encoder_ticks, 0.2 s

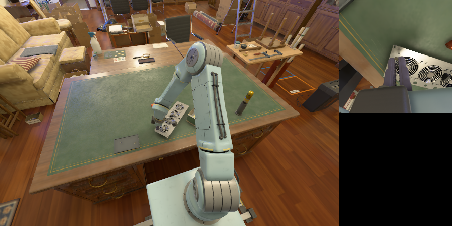R joints 16 50 31 121 -62 19 -18, 493 86 816, 5 16 -99, 95 -30 0, 6. Torso joints 540. Base. Camera 14 161 1524, 62 -20 -76, -30 -95 0
2233,2616,2401,3430,1339,2266,1849,6,540,0,0,2048

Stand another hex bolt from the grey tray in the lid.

2219,2625,2394,3420,1338,2264,1857,0,540,0,0,2048
